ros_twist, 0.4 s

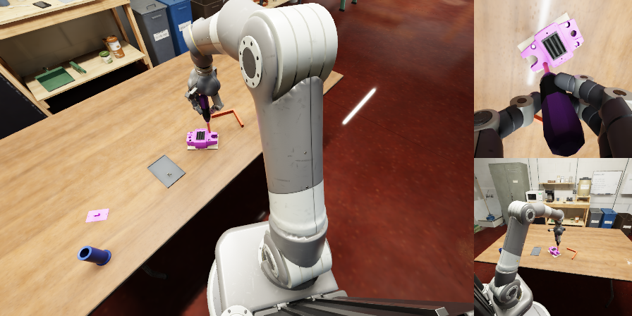R 644 143 187, 13 5 -99, 68 72 13, 21, tips 0 -23 173, 30 10 174, 0 22 179, -30 99 175. Base. Camera 8 142 723, 56 -11 -82, -19 -98 0

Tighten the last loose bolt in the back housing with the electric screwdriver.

twist: {linear: {x: -0.001, y: 0.001, z: -0.014}, angular: {x: 0.00, y: -0.02, z: 0.08}}
gripper: {position: 0.007}
thumb: {thumb_x: 0.000, thumb_y: -0.002, thumb_z: 0.003}
index: {index_x: 0.000, index_y: 0.000, index_z: 0.000}
middle: {middle_x: 0.000, middle_y: -0.002, middle_z: -0.002}
ring: {ring_x: 0.000, ring_y: 0.000, ring_z: 0.000}
cmd_vel: {linear: {x: 0.000, y: 0.000}, angular: {z: 0.000}}
